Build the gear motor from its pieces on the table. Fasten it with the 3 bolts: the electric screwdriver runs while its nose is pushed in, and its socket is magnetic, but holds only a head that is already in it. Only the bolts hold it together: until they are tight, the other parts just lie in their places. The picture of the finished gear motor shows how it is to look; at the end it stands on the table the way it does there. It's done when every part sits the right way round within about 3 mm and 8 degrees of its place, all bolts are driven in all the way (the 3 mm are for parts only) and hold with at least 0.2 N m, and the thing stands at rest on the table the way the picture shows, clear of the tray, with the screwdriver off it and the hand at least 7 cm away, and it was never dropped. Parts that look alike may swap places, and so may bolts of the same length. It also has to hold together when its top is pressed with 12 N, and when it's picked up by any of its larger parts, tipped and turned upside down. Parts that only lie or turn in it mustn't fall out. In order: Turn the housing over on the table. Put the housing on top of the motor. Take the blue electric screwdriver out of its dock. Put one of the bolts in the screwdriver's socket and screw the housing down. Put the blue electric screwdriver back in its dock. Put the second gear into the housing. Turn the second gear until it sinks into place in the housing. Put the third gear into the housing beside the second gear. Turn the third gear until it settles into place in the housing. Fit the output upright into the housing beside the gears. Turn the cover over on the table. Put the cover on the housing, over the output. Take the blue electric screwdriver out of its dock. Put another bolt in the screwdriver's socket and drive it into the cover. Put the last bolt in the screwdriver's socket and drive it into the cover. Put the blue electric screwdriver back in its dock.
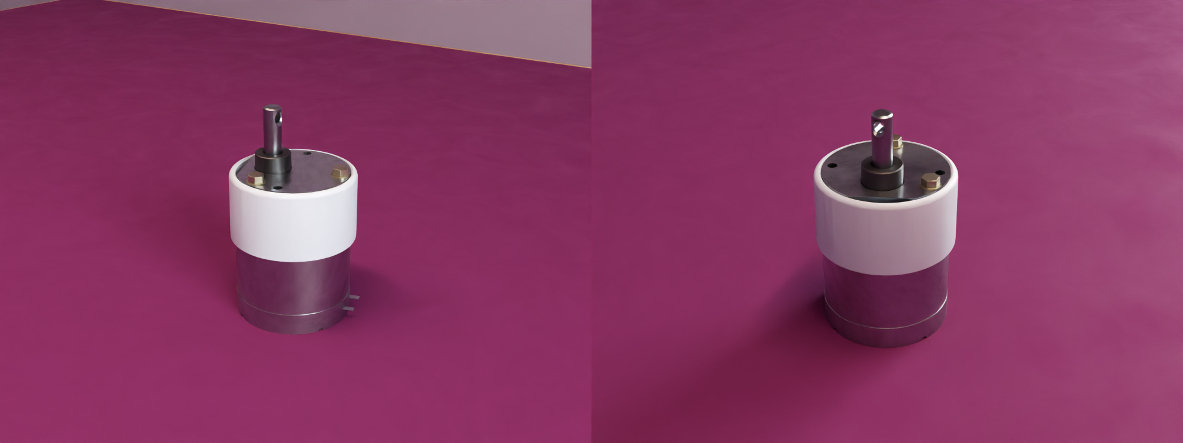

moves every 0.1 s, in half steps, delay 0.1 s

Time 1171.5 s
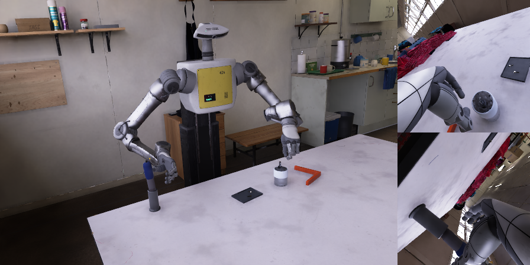C517 R447635542453505412588511454089t510498634i525603636m506604635r488604631e390619660 L590636574493600496494504600011t516469622i518430624m507453580r489456571e625622676

R473498444
R473500444
R470502447
R471498451
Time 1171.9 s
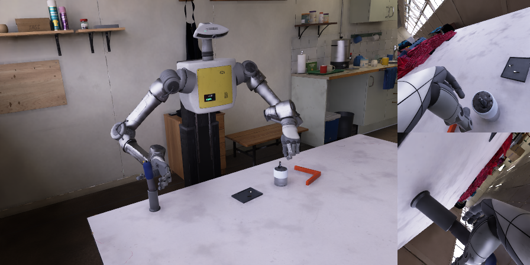C517 R441636530453505412588512454089t510498634i525603636m506604635r488604631e389617652 L590636574494600496494504600011t516469622i518430624m507453580r489456571e625622676

R475498456
R481498467
R487498477
R493498488
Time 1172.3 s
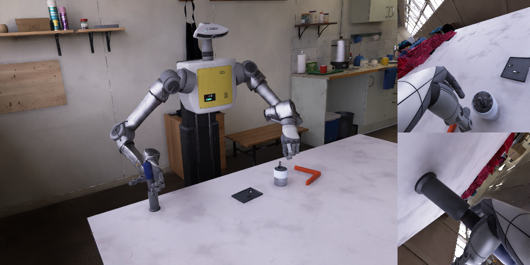C517 R436636521453505412588512454089t510498634i525603636m506604635r488604631e389617647 L590636574494600496494504600011t516469622i518430624m507453580r489456571e625622676

R497498493
R497498497
hold
hold
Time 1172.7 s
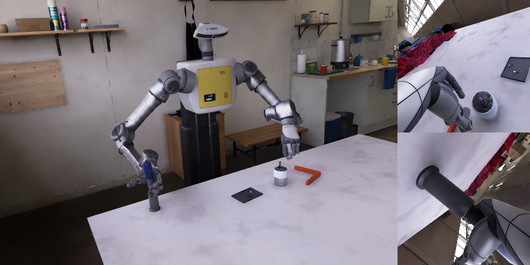C517 R434636518453505412588512454089t510498634i525603636m506604635r488604631e389617646 L590636574494600496494504600011t516469622i518430624m507453580r489456571e625622676

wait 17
Rt500503500i500493500m500498500
Rt503517501i499466493m500483498r500491500
Rt507543496i497442466m499449475r499465492
Rt512563482i498451442m499444451r500439463
